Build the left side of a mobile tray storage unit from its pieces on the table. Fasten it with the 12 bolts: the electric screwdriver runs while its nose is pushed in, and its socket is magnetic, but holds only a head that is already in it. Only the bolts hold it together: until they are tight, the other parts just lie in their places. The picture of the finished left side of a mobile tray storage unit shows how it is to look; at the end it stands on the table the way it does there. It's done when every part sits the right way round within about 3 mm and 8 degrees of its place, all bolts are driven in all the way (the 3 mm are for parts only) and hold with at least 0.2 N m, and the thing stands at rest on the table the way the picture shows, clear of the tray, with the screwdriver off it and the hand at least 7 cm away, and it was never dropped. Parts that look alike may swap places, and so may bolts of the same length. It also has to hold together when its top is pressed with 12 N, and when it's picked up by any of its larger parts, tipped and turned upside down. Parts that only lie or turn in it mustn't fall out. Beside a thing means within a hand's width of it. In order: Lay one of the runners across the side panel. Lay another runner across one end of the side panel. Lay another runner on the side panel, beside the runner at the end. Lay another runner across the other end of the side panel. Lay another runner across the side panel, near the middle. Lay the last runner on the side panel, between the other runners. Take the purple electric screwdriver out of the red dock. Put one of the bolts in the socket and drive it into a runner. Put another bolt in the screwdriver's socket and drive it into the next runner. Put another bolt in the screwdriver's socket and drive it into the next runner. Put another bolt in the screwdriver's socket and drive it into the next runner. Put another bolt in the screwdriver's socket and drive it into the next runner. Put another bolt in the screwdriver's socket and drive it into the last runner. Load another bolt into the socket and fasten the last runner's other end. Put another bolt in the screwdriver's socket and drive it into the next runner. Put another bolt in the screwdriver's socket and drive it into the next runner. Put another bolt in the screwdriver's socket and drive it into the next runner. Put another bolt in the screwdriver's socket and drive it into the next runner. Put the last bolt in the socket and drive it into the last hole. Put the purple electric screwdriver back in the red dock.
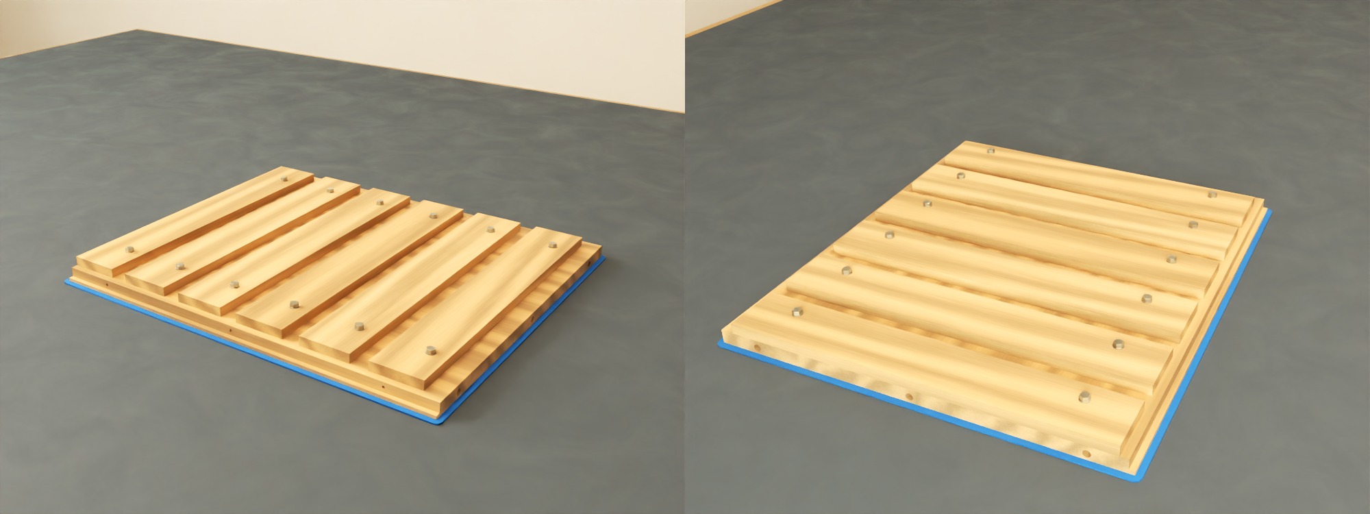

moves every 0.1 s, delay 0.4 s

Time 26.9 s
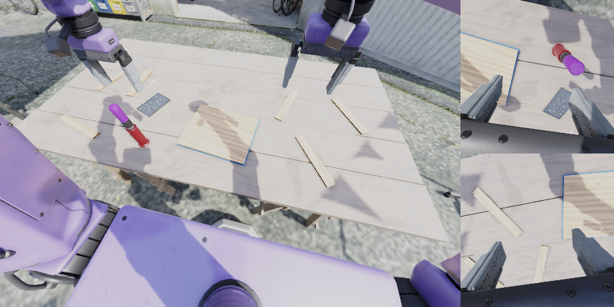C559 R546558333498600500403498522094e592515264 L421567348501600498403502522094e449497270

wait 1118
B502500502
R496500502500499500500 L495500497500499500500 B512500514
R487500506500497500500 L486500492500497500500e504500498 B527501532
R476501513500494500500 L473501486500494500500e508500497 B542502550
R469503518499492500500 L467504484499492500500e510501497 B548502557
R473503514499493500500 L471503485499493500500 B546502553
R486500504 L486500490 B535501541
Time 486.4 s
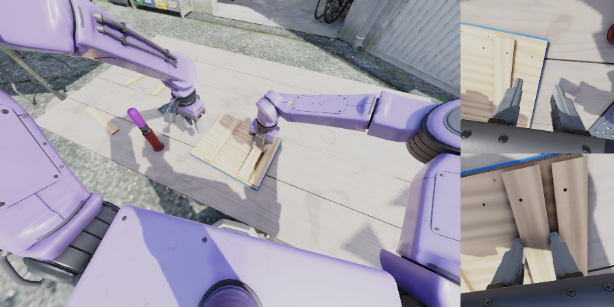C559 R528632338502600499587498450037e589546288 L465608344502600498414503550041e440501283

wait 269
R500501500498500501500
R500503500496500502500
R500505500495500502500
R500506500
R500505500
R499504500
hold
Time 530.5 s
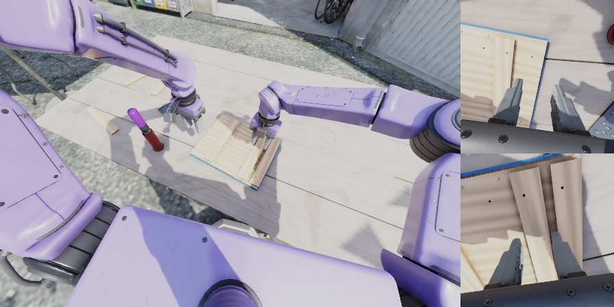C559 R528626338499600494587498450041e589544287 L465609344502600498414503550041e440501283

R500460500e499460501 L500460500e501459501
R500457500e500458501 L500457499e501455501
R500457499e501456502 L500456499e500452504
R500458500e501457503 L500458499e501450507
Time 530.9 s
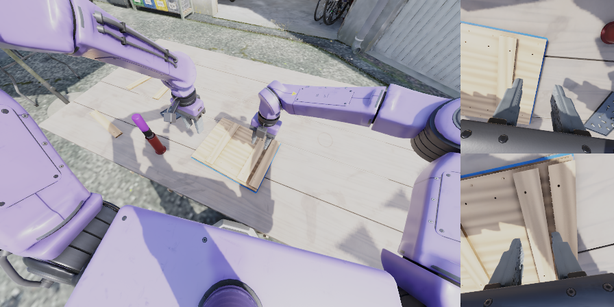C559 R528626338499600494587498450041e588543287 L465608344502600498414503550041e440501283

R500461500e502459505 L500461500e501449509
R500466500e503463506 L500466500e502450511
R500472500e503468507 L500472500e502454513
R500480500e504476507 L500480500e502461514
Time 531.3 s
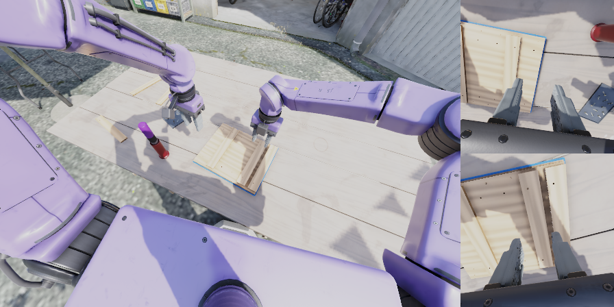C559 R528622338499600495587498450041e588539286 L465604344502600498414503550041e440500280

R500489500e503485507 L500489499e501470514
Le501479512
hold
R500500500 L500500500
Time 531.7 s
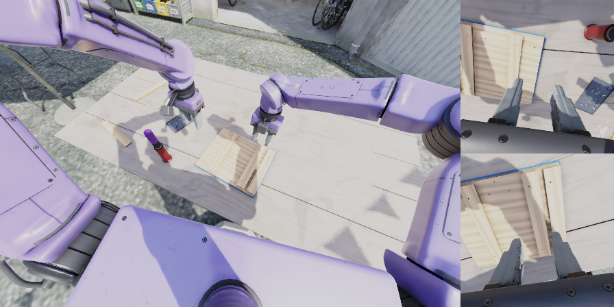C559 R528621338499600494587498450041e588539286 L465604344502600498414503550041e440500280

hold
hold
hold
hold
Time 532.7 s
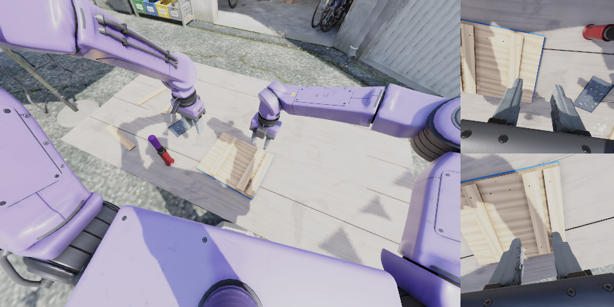C559 R528627338499600494587498450041e588543287 L465609344502600498414503550041e440502283

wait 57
R501500500 L501500500 B500500496
R504500499500501500500 L504500501500501500500 B500500490
R509500497500502500500 L509500502500502500500 B500500482
R513500496500503500500 L514500503500503500500 B500500475
R516500495500504500500 L517500503500504500500 B500500468
R517500495500504500500 L518499503500504500500 B500500462
R516500494500504500500 L517499503500504500500 B500500456
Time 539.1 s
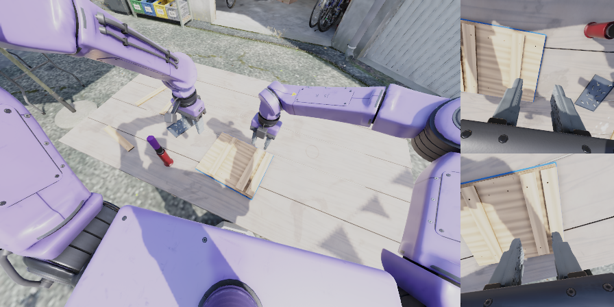C559 R529627337499600494586498450041e590543286 L466609344502600498414503551041e441502284

R515500495500504500500 L516499502500504500500 B500500451
R514500494500504500500 L516500502500504500500 B501500445
R514499495500503500500 L516500502500504500500 B501500439
R514499495500503500500 L516500503500503500500 B501500433
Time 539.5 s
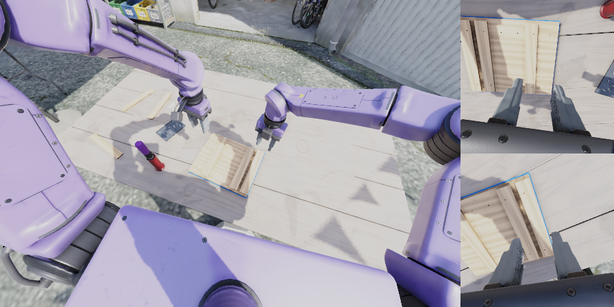C559 R534627336499600495584498446041e593542284 L472609345502600498416503555041e443503285

R514500495500503500500 L515500502500503500500 B500500428
R513500494500503500500 L514500501500503500500 B500500425
R511500494500503500500 L512499500501503500500 B500500421
R509499495500503500500 L511499501 B501500418
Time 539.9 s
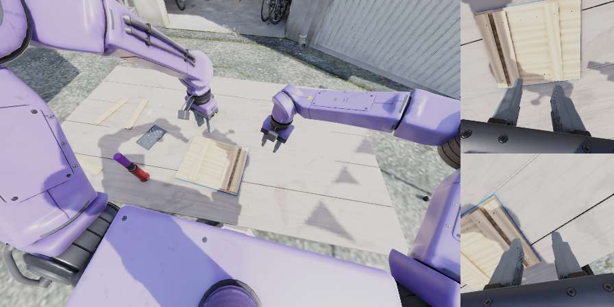C560 R539627334499600495582498442041e597542281 L477609346502600497419503558041e445504287

R508500496 L510500501500502500500 B501500414
R508500497499502500500 L509500501500502500500 B501500411
R508500497 L508500501500502500500 B501500409
R507499497500502500500 L507499500 B501500408
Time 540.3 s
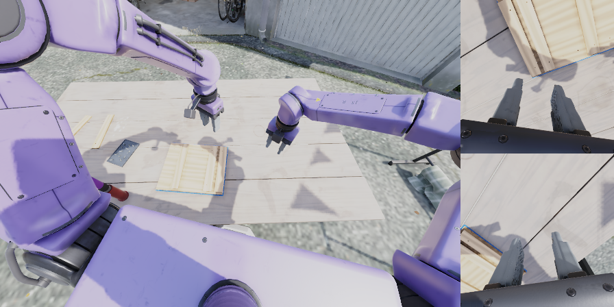C559 R542627333498600495580498439041e600542279 L481609347501600498421503561041e447504288

R505499497 L505499500500501500500 B501500407
R503500498 L504500499500501500500 B500500406
R502500498500501499500 B501500407
B501501407
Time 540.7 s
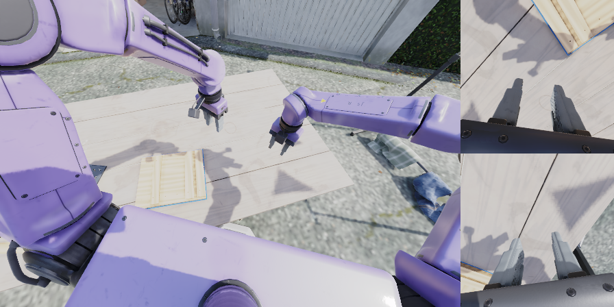C560 R545627331498600494578498438041e602541277 L484609347501600497422503563041e449505288

R499499499 B501501408
L499500500 B500501409
R498499500500499500500 L498499499 B501501412
R496500501 L495499499 B501501415
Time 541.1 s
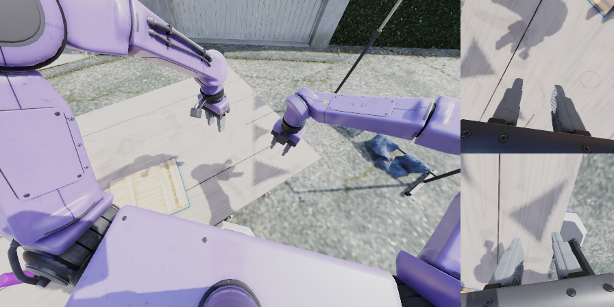C559 R546627331499600495577498437041e603541277 L485609347501600497423503563041e449505289

R495500502500498500500 L494499500500499500500 B501501417
R493500503 L493500500500498500500 B501501420
R493499503500498500500 L492500499 B501501425
R492500504500498500500 L490500498500498500500 B501501430
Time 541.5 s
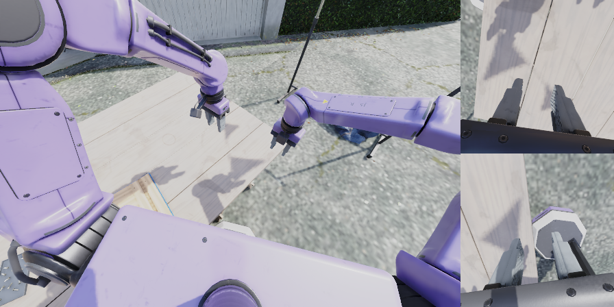C559 R545627331499600494578497437041e602541277 L484609347501600497423503563041e449505289

R491500504500498500500 L489500499500498500500 B500501434
R489500504500497500500 L488500499500497500500 B501501439
R488500504500497500500 L487500498500497500500 B501501445
R487500505500497500500 L486500498500497500500 B501501451
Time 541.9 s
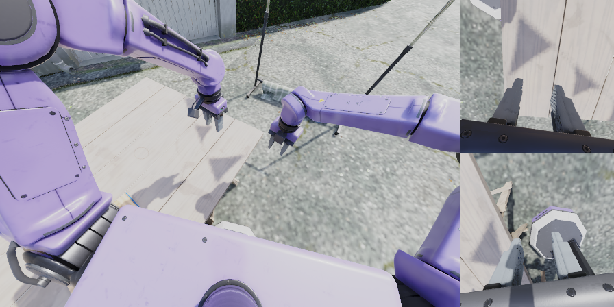C559 R543627332499600494579497439041e600541279 L482609347501600497421503562041e448505288

R487500505500497500500 L485500498500497500500 B500501456
R486499504500497500500 L485499498500497500500 B501501463
R485499505500496500500 L484500497500496500500 B501501470
R484500505500496500500 L483500497500496500500 B501501477
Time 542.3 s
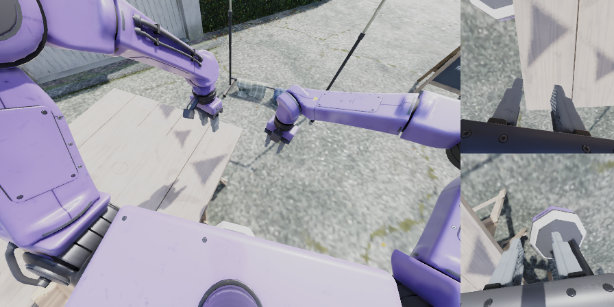C559 R540627334499600494581497442041e598542281 L478609346501600497419503559041e446504287

R484500506500496500500 L482500497500496500500 B500501483
R484500505501496500500 L482500496500496500500 B500501490
R484500505501496500500 L483500496500496500500 B499501496
R485500504501496500500 L484500496500496500500 B494501500
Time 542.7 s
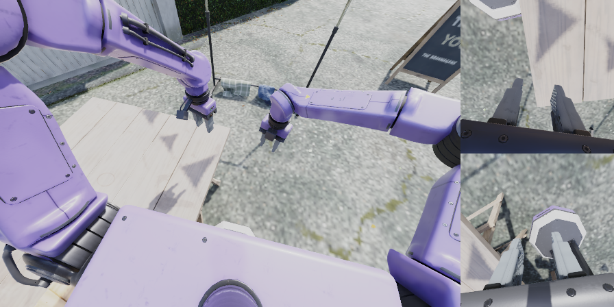C559 R535627335499600494583497445041e594542284 L473609346501600498417503556041e444503286

R487500504500497500500 L486500497500497500500 B486501501
R491499502 L490499497 B475501503
R493498499500498500500 L492498495500498500500 B466501508
R492498498 L492498494 B457500511
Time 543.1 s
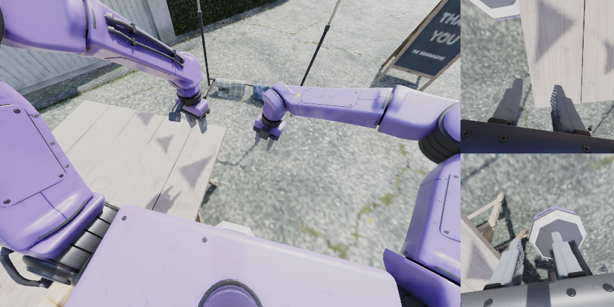C560 R530627337500600494586497449041e590543286 L467609344502600498415503552041e441502284

R492498499501498500500 L491498495501498500500 B449500512
L493500497 B442499511
L498499498 B436499510
R501499498 B431498509
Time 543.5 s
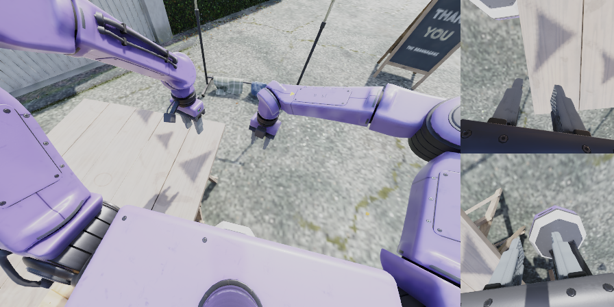C560 R526627338500600494587497451041e587543287 L464609343502600497413503550041e439502283

R503499498 L504499498 B427498507
R504499498 L504499499 B425498506
R504500498500501500500 L504500500500501500500 B423498504
R504500499 L504500501 B423498503
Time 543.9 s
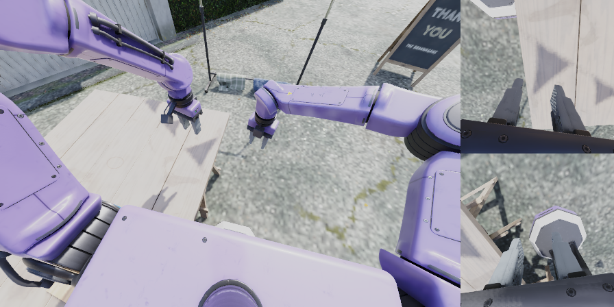C560 R526627338500600494588497452041e586543287 L463609343502600498413502549041e439501282

R504500499 L504500501 B424498502
R504500499500501500500 L504499501500501500500 B427498500
R504500499 L504500501 B431498499
R504500500 L504500502 B436498497
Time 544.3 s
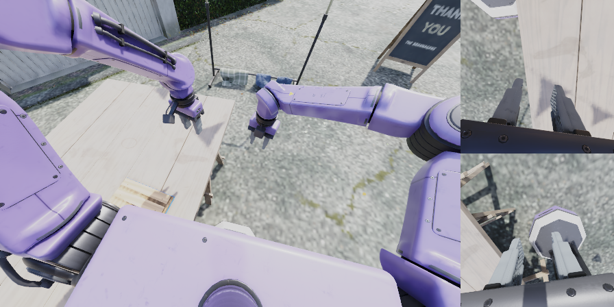C559 R527627338500600494587497451041e588543287 L464609343502600498413502549041e440501283

R504500500500501500500 L504501502 B441499497
R503501501 B448499496
L502501501500501500500 B456499497
B465499498
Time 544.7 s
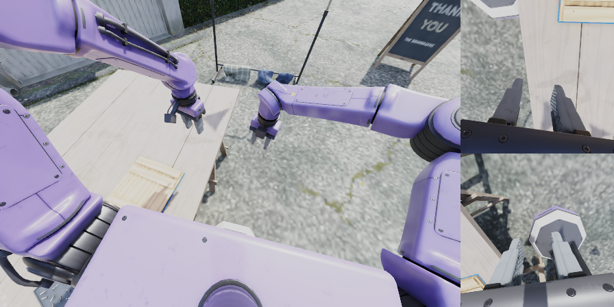C559 R528626338500600495587498450041e589543287 L465609344502600498414502550041e441502284

L500501502 B473499497
B483499497
R500501502
R499501502 L499501502499499500500 B499499501
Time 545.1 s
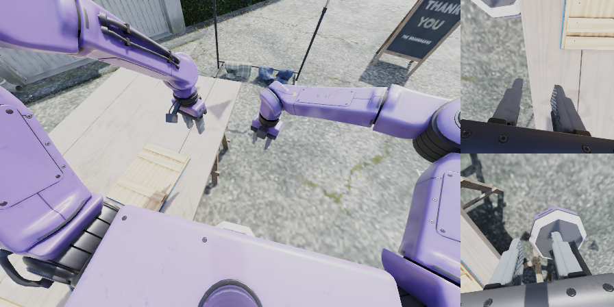C559 R529626338500600495586498450041e589543287 L466609344502600498414502551041e441502284

R497501503499499500500 L497501502 B500499505
R493501503499498500500 L493501500499498500500 B500499509
R491499501 L491499497 B500499512
R491499500500498500500 L491499496501498500500 B500499514
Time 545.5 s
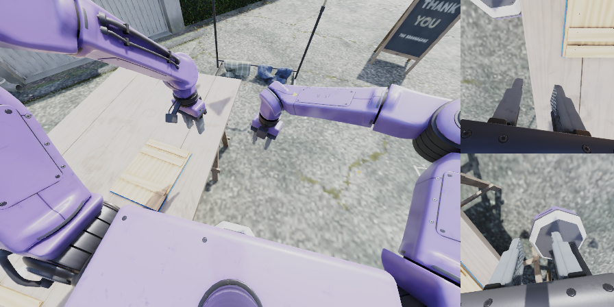C559 R529627338500600495586498450041e589543287 L466609344502600498414502551041e440502284

R493500501 L493500498 B500499516
R495500502500499500500 L495500499500498500500 B500499516
R496500502500499500500 L496500499 B500499517
R497500501 L497500499 B500499518
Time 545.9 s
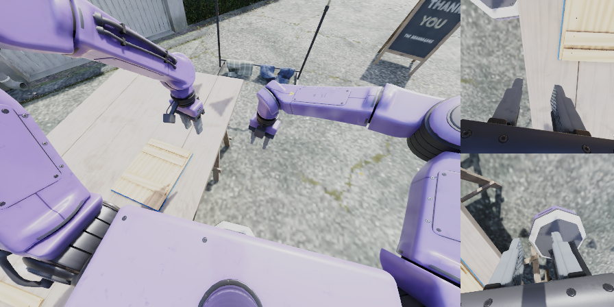C559 R526627338500600494587497451041e587544288 L464609343502600498413503549041e440501283

R497500500 L497500498 B500499519
B500499519
B500499518
B500499517
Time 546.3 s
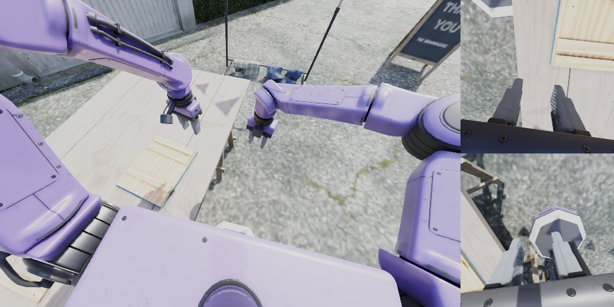C560 R525627338500600494588497453041e585544288 L462609343502600498412503548041e439501282

R502500500 L501500501 B500499516
R502500499 L502500501 B500499514
R503500499 L503500501 B500499512
R504500499 L504500501500501500500 B500499509
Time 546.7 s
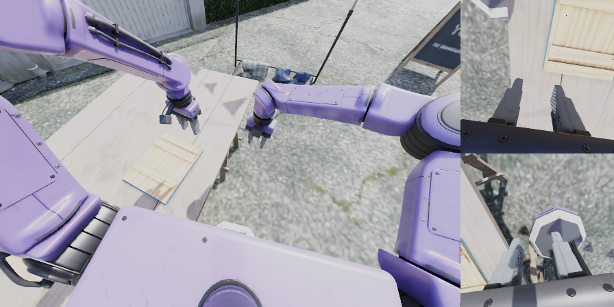C559 R524627339500600494588497453041e585544289 L462609342502600498412503548041e438501282

R506500499500501500500 L505500501 B500499507
R506500498 L506500501500502500500 B500499504
R506500498500502500500 L507499501
R506499498 L507499501500502500500
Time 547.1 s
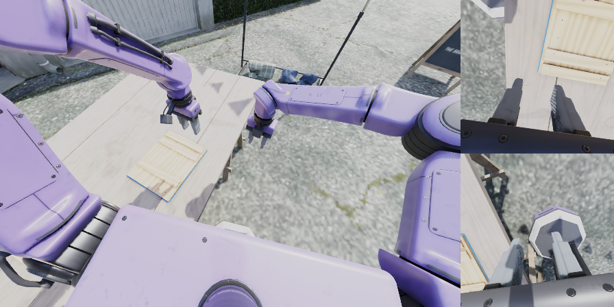C559 R525627338500600494588497453041e586544288 L462609343502600498412503548041e439501282

R505499499 L505499501
R504499499500501500500 L503500501
hold
hold
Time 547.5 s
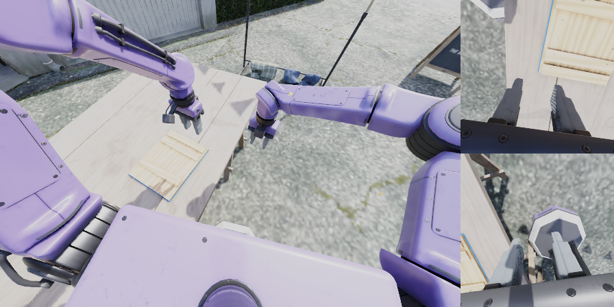C559 R527627338500600494587497451041e588544287 L464609343502600497413503549041e440501283

L501500500
hold
hold
L500500500
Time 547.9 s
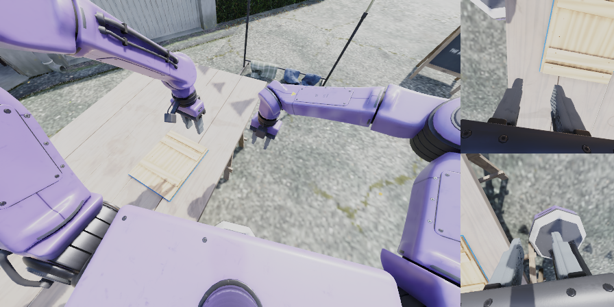C559 R528627338500600494587497450041e588543287 L465609343502600497413503550041e440502283

hold
hold
B500500500
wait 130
B502500500
B510500500
B523500500
B532500500
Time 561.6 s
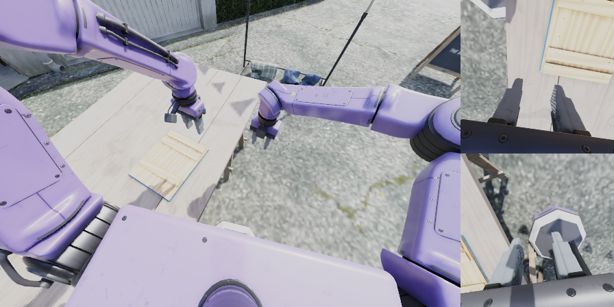C559 R528627338500600494587497450041e588543287 L465609344502600497413503550041e440502283

B529500500
B516500500
B505500501
R497495492 L497496491 B499500503
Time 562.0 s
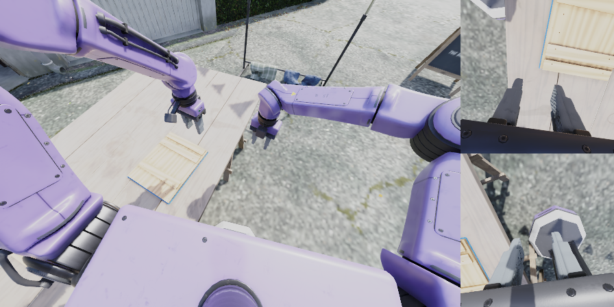C559 R528626338500600495587497450041e589543288 L465609344502600498413503550041e441502285

R495495492 L495496490 B499500505
R495499500500499500500 L495499497500499500500 B499500508
R496503506 L496502503 B500500510
R496503507499498500500 L495502504499498500500 B500500512
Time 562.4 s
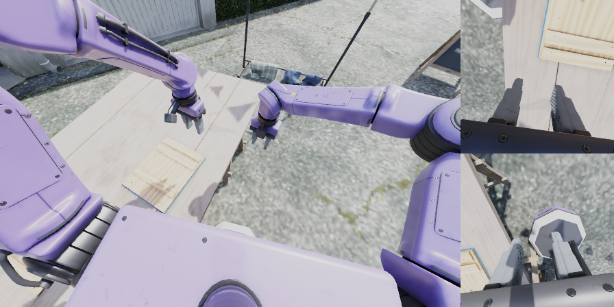C560 R528627337500600494587497450041e588543286 L465609343502600497413503550041e440502283

R495500501 L495500499 B501500513
R494498498 L494498496 B500500515
R495499498501499500500 L495499497501499500500 B500500517
R496500501 L496500499 B499500518
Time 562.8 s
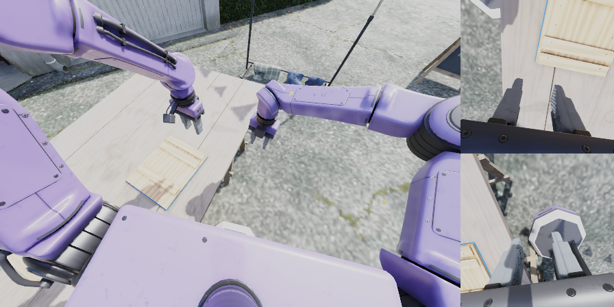C560 R526627338500600493587497451041e587544286 L464609343502600497413503549041e439501282

R497501502500499500500 L497501500500499500500 B500500518
B500500518
L498500499 B500500519
R499499500 B500500519
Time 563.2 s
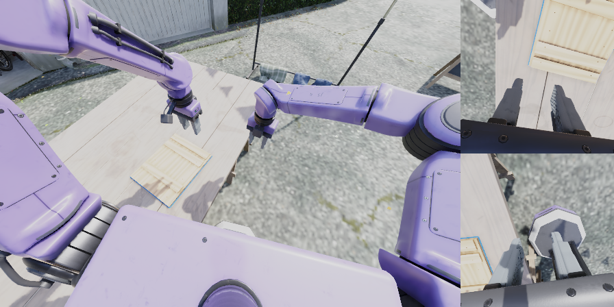C559 R525627339500600494588497453041e586544289 L462609343502600498412503548041e439501283

B500500519
B500500518
R501500500 L501500500 B500500517
B500500516
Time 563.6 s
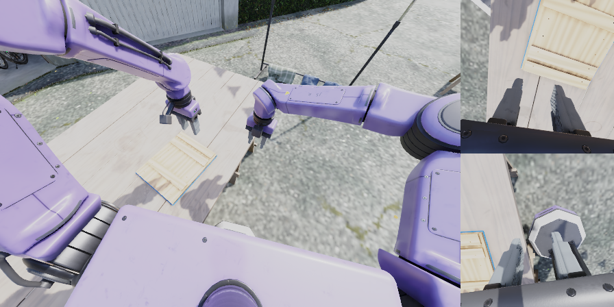C559 R524627339500600494588497453041e585544289 L461609343502600498412503548041e438501282

R502500499 L502499500 B500500514
R503500499 L503499500 B500500513
R504500499500501500500 L504500501500501500500 B500500511
R504500499 L504500501 B500500510
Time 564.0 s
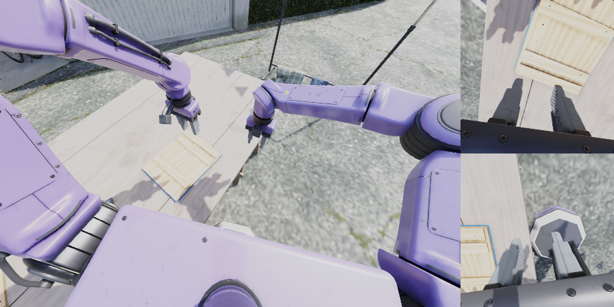C559 R524627339500600494588497453041e585544288 L462609342502600497412503547041e438501282

R504500499 L504500501 B500500507
R504500499500501500500 L505500501500501500500 B500500505
R505500498 L506500501
R506500498500502500500 L506500502500502500500
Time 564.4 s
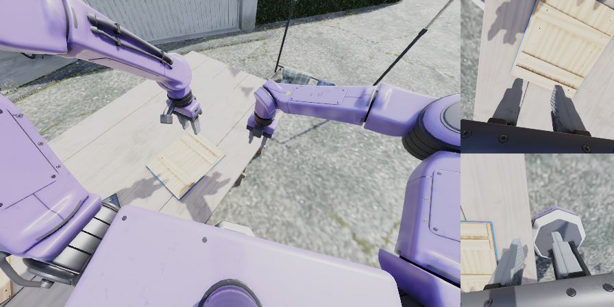C559 R525627338500600494588497452041e586544288 L463609343502600497412503548041e439501282

R505500498 L505499502
R504500499
R503500500 L503500500
hold
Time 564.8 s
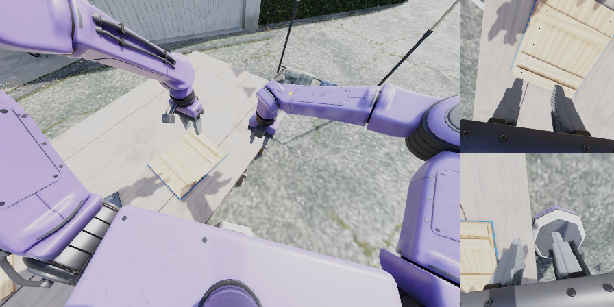C559 R527627338500600494587497451041e587544288 L464609343502600497413503549041e440502283

L501500500
hold
hold
hold
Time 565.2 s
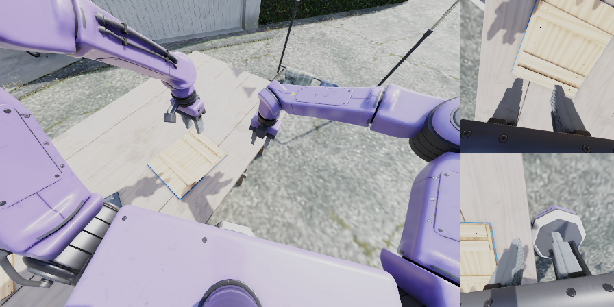C559 R528627338500600494587497451041e588543287 L465609343502600497413503550041e440502283

hold
hold
R499500499
R500500500
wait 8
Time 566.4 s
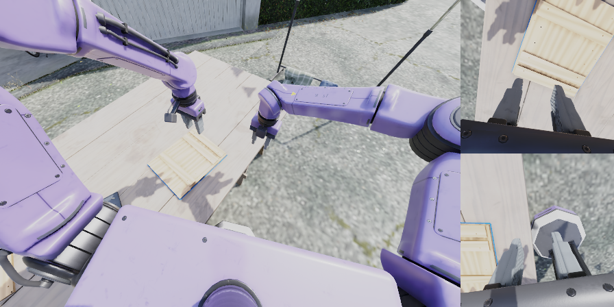C559 R528627338500600494587497451041e588544287 L465609344502600497413503550041e440502283

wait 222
B505500500
B518500500
B533500500
B541500500
B537500500
B523500500
R498498496 L498498495 B508500503
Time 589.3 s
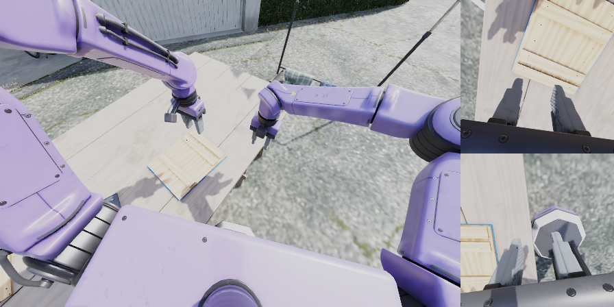C559 R528626339500600495587497451041e589544289 L465608344502600498413503550041e441502286

R494495492501499500500 L494496489501499500500 B500500512
R487495493501497500500 L487496487501497500500 B499500524
R480497501501495500500 L479497492501495500500 B499500536
R476503510500494500500 L475502499500494500500 B500500547
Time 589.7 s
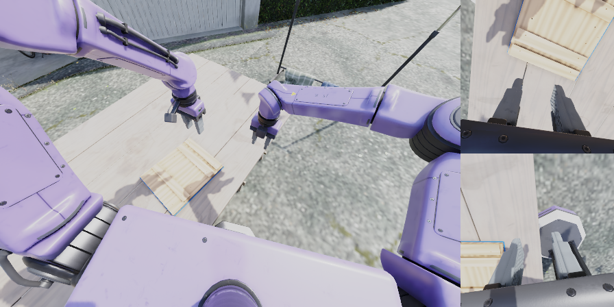C560 R528628336500600493587497451041e587543283 L465610342502600496413503550041e439501279

R474504512499494500500 L473503499499494500500 B500500557
R474501507500494500500 L473501493499494500500 B501500566
R474497502501494500500 L474498488500494500500 B500500573
R477497500501495500500 L478498488501495500500 B500500579
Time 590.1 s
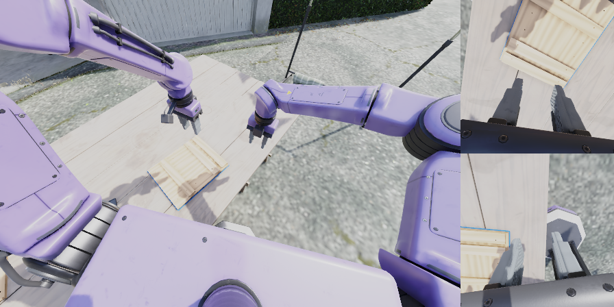C559 R523627339500600494589497454041e584544290 L460609343502600498411503546041e438501282

R481500502500496500500 L482500492501496500500 B499500583
R486501503500497500500 L486501495500497500500 B500500586
R490501503500497500500 L490501496500497500500 B500500587
R493499500 L493499497 B500500586
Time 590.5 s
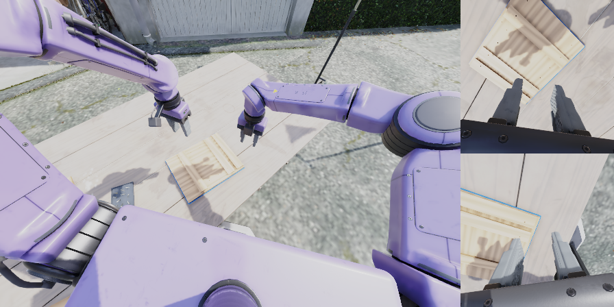C559 R515626341500600494592497461041e578546292 L452609340502600498408503540041e435500279

B500500584
R500499498 L501499499 B500500580
R505500499500501500500 L505500501500501500500 B500500574
R510500500500503500500 L510500504500502500500 B500500567
